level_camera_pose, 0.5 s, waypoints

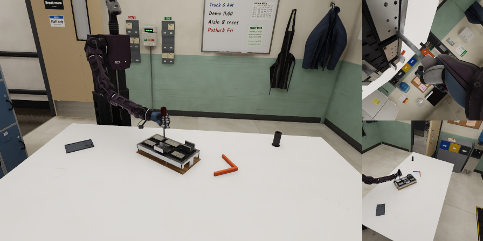R -57 503 1061, 57 9 -81, 80 15 58, 0, tips 30 53 86, 17 29 60, 5 27 60, -7 24 57, -18 24 56. Base. Camera 671, 1 41 91, 100 -2 0
R486626515557509419580515558000t500500500i500500500m500500500r500500500l500500500 B500500500

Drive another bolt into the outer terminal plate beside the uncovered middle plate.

R486626515557509418580515558000t499502499i502509486m500511490r498511489l499511481
